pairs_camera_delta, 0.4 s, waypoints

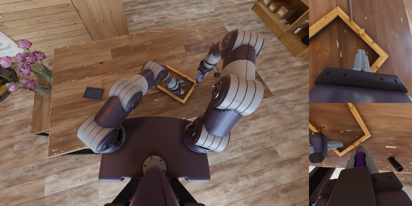R 318 -184 828, -1 37 93, 86 -46 20, 31. L 212 -85 949, 58 30 76, 1 93 -37, 0. Base. Head 0 68. Camera 878, 0 -38 -93

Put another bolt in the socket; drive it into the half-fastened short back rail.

R: position x=+0 y=+2 z=+4 rotation rx=+0.0 ry=+0.1 rz=+0.0 grip=-31 | L: position x=+0 y=+1 z=+3 rotation rx=+0.0 ry=-0.2 rz=+0.1 | base forward=+0 left=+0 turn_left=+0.0
